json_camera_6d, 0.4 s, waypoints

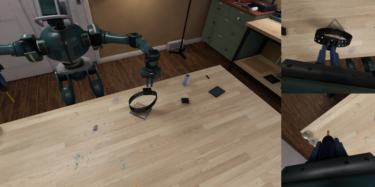R -712 -52 819, -1 69 72, 100 -2 3, 38. L 55 -55 1006, -4 70 71, -100 2 -8, 14. Base. Camera 1691, 0 -69 -72
{"right": {"position": [-0.712, -0.052, 0.819], "rotation": [-0.031, -0.722, 0.691, 0.999, -0.016, 0.028], "gripper": 0.038}, "left": {"position": [0.055, -0.055, 1.006], "rotation": [0.075, 0.715, -0.695, -0.996, 0.024, -0.083], "gripper": 0.014}, "base": [0.000, 0.000, 0.000]}

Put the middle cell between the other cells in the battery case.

{"right": {"position": [-0.712, -0.053, 0.818], "rotation": [-0.031, -0.722, 0.692, 0.999, -0.016, 0.028], "gripper": 0.028}, "left": {"position": [0.055, -0.055, 1.006], "rotation": [0.075, 0.715, -0.695, -0.996, 0.023, -0.083], "gripper": 0.014}, "base": [0.000, 0.002, 0.000]}
